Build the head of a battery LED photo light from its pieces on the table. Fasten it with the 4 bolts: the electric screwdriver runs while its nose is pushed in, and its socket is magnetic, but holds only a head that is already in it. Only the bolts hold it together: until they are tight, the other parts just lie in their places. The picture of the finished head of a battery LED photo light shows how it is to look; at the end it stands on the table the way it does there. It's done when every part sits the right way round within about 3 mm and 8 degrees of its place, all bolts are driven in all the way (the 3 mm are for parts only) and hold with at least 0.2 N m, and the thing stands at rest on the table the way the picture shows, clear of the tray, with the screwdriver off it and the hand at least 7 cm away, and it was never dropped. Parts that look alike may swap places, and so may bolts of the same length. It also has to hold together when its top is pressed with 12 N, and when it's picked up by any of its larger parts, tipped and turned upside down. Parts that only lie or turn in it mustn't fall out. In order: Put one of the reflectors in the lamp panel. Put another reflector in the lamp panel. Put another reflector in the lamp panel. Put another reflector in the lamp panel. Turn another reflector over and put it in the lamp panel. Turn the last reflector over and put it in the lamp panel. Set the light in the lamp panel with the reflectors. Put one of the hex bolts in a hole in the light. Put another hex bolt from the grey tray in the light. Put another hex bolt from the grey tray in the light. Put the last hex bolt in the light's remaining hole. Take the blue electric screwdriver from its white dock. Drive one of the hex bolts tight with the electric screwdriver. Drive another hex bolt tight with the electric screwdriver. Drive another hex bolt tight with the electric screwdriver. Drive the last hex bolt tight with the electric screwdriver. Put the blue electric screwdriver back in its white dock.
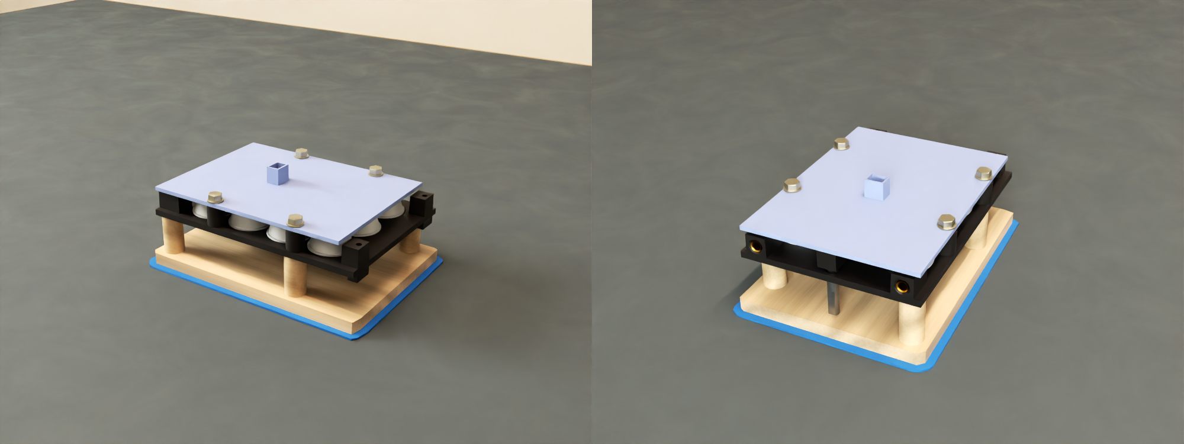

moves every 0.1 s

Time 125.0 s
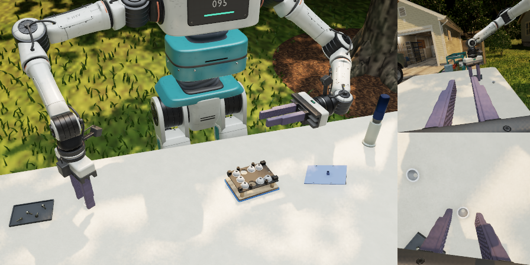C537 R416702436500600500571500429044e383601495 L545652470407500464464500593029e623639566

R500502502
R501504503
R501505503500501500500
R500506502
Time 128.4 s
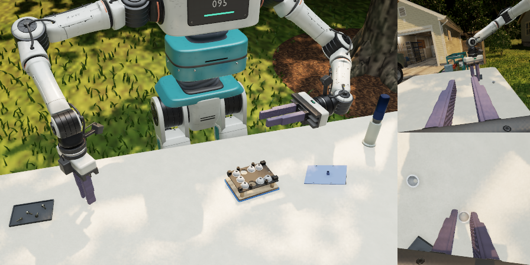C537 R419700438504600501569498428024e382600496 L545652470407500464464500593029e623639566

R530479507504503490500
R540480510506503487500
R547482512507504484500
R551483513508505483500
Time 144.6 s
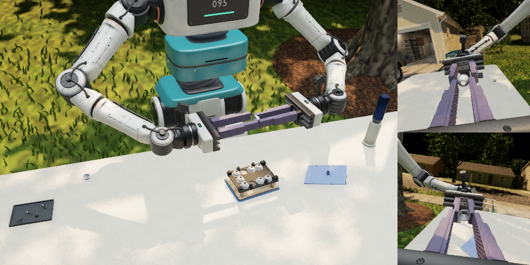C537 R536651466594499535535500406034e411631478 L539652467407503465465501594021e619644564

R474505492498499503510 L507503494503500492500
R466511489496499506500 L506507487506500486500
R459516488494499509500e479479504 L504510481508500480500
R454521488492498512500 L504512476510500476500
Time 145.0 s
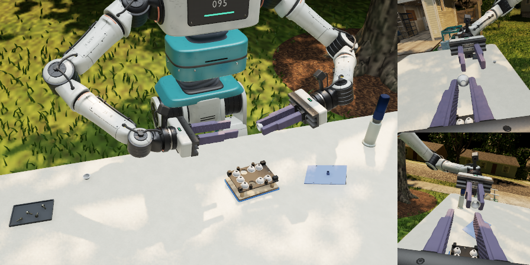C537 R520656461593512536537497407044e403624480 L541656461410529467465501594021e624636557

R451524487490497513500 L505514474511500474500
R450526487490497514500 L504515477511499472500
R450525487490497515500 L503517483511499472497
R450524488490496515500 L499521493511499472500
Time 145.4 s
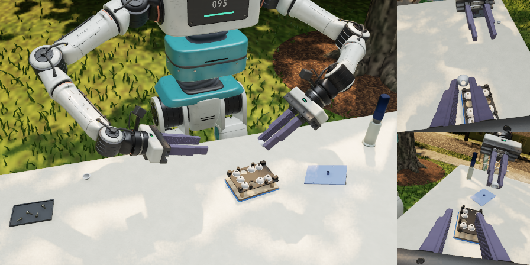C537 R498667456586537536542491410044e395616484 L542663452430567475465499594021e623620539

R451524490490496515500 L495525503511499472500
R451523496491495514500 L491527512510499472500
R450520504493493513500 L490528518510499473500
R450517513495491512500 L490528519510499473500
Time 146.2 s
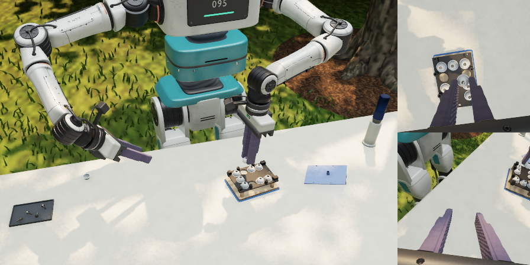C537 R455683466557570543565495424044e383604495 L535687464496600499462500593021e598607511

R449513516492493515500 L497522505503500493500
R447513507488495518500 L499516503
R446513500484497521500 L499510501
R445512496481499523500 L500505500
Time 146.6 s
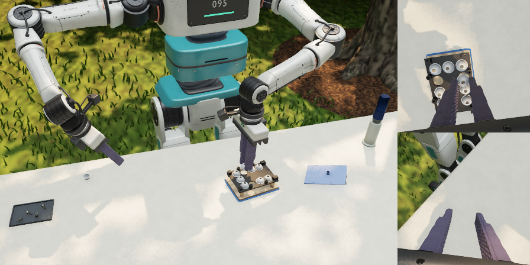C537 R431689468531590529570499429044e377595505 L535693465500600501462500592021e593610509

R446512494479500523500e490478531
R451514494481500520500 Le501499500
R460516495485500517500e496489516
R473518497490500512500
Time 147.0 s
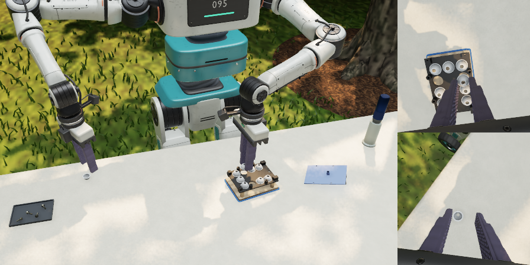C537 R412696466505600504570500428044e374587516 L535693465500600500462500593021e593610509

R485519498494500506500
R492516499497500503500
R497511499
hold
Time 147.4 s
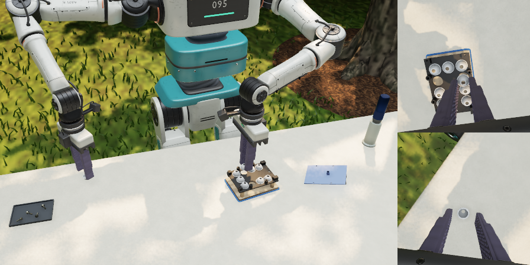C537 R409702465501600500570500428044e374588515 L535693465500600500462500593021e593610509

hold
R500500500
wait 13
L500502500
L500503500
L501505501499500500500
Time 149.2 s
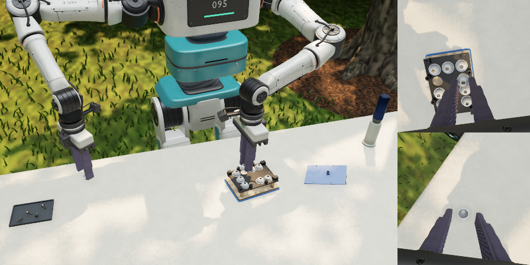C537 R409702465501600500570500428044e374588515 L535694465500600500462500593021e593610509

L501505500
L500505500
L500505500
L500506500
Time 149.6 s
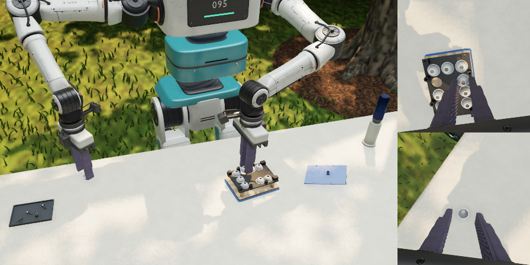C537 R409702465501600500570500428044e374588515 L535696465500600499462501593021e594611509

L500505500
L500504500
L500503500
L500502500
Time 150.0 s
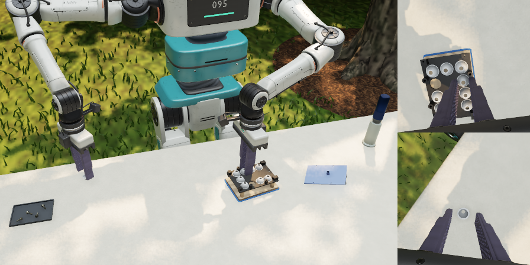C537 R409702465501600500570500428044e374588515 L535698465500600500462500593021e593612509

L500501500
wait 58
L500501500500500500506
hold
hold
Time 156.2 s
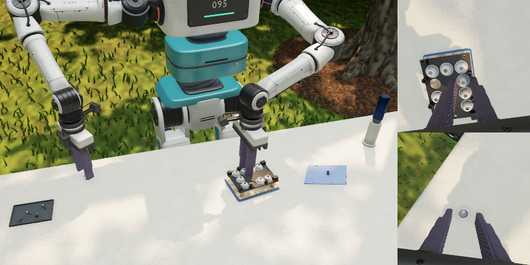C537 R409702465501600500570500428044e374588515 L535699465500600499462501593027e593613509

L500501500
hold
L500497500
L500492500
L500486499500500501500
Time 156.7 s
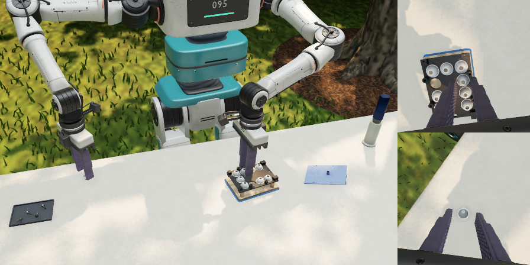C537 R409702465501600500570500428044e374588515 L535698465500600499462501593027e594612509

L501482498499500504503
L504477494497500509500
L507473489494500515500
L510470485492501522500
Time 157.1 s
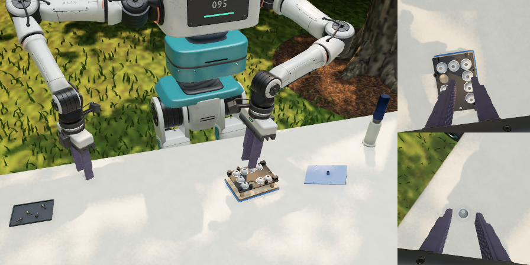C537 R409702465501600500570500428044e374588515 L536687462487599494462501592030e603609514

L512469482491501527500
L514468481490500528500
L514468482489500529500
L512469486489501529500
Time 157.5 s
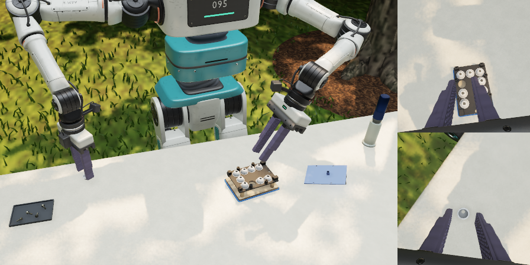C537 R409702465501600500570500428044e374588515 L542673454448583480463499593030e620614530

L510471493489501529500
L505475504489500530500
L501479515489500530500
L498481524488500530500
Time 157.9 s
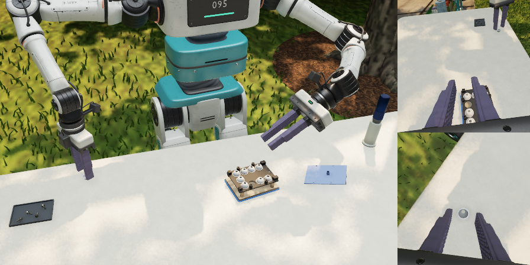C537 R409702465501600500570500428044e374588515 L545661456419549469464499593030e626626547

L497483529489500529500
L497485528490501526500
L497487524491501523500
L497491517494501517500
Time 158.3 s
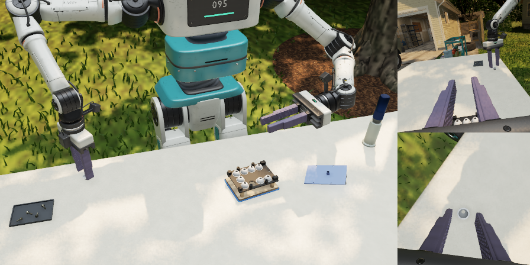C537 R409702465501600500570500428044e374588515 L545654467407510464464500593030e624639564

L498495511497501510500
L499498505499500505500
L499500502500500502500
hold
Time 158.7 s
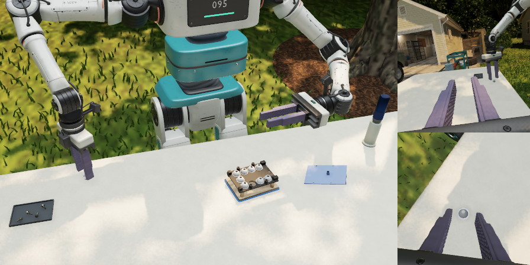C537 R409702465501600500570500428044e374588515 L545653470407500464464500593030e622643567

hold
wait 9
R500501501500500500487
R500504501500499500500
R500506501
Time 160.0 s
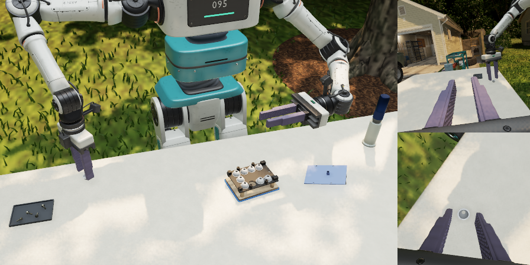C537 R409703466501600500570500429044e374588514 L545653470407500464464500593030e622643567

R500507500
R500506500
R500504500
R500503500
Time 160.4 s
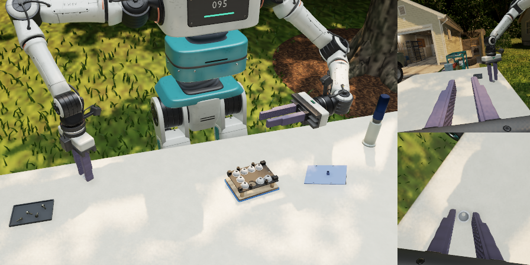C537 R409705466501600500571500429031e375589513 L545653470407500464464500593030e622643567

hold
hold
hold
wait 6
Re501496497
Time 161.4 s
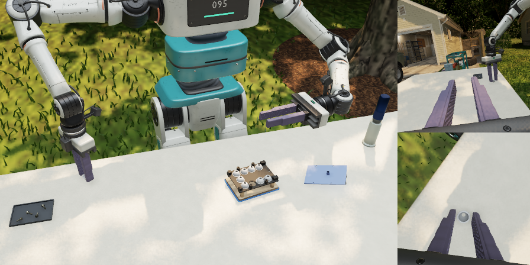C537 R409705466501600500570500429031e375590513 L545653470407500464464500593030e622643567

R500500500500500500497
hold
R500500500
R500499500500500500497
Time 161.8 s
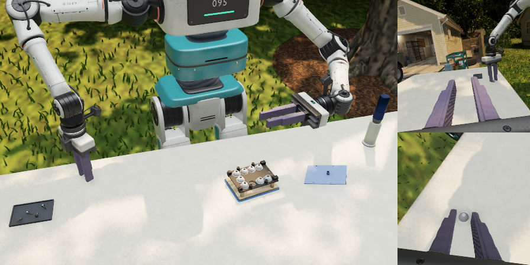C537 R409706466501600500570500429028e375589512 L545653470407500464464500593030e621642567

hold
R500500500500500500497
hold
R500500500500500500497
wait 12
R500498500
R501494500
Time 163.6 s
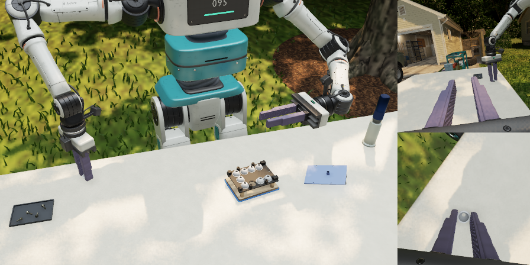C537 R409705466500600500570500429024e375588512 L545653470407500464464500593030e621642567

R505488500501500498500
R510483500502501496500
R522481500503502493500
R534480501504503490500
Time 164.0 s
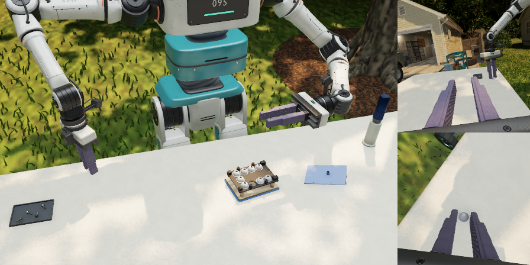C537 R414698466507600503569497428024e374587514 L545653470407500464464500593030e621642567

R545481501506504486500
R553482501507505483500
R555483501508505483500
R555483501508504483500
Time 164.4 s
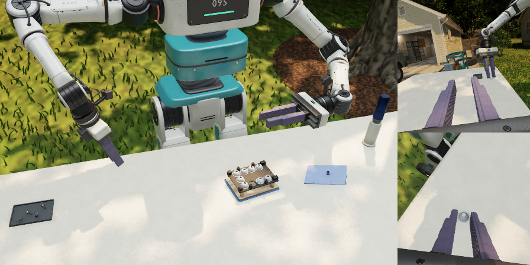C537 R439689466532594513562489422024e375589511 L545653470407500464464500593030e621642567

R555482501508504483500
R555481501509505483500
R554481501509505482500
R554481501509504482500
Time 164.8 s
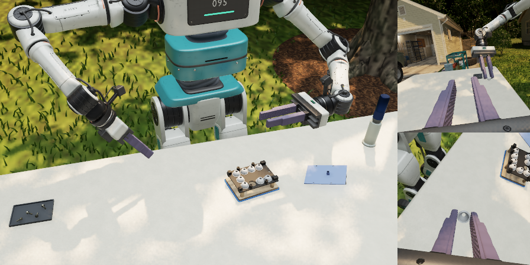C537 R463681467556580521553485416024e378595504 L545653470407500464464500593030e621642567

R554481501509504483500
R555480500510504484500
R554480499510504484500
R554480499510503483500
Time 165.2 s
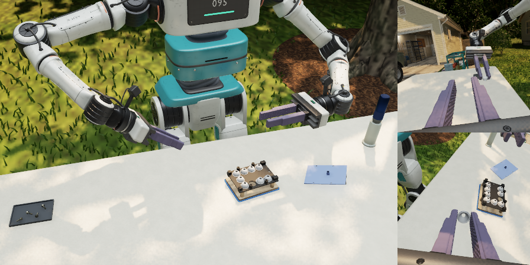C537 R487672467575560529545487412024e383603496 L545653470407501464464500593030e621642567

R553480500510503483500
R553479500510503484500
R553479500510503484500e521523481
R552479500511502484500
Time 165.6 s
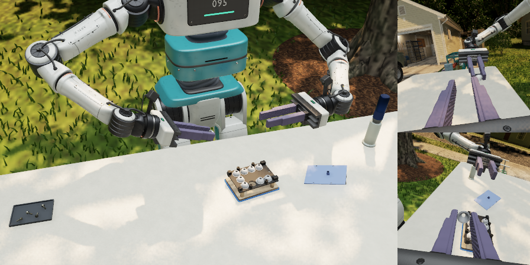C537 R510663467588535534539491408024e391614487 L545653470407501464464500593030e621642567

R552479501511502484500
R552479500511502484500
R547481500510501485500
R541483500508501487500
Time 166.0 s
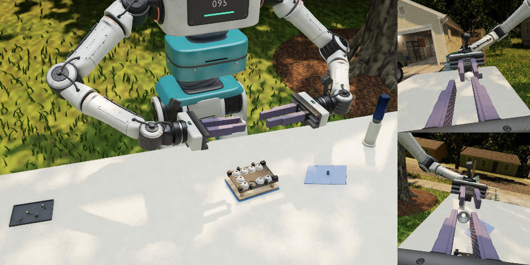C537 R529655467593511536536497407024e405627481 L545653470407501464464500593030e621642567

R530488500506501490500
R518493500504501494500e514510497
R508496500502501497500
R503498500
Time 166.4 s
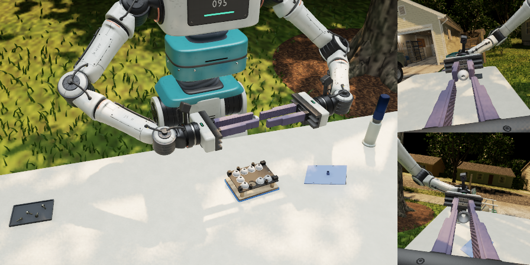C537 R539651467594499535535500406024e412633479 L545653470407500464464500593030e621642567

hold
hold
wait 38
L499500499
L498500499
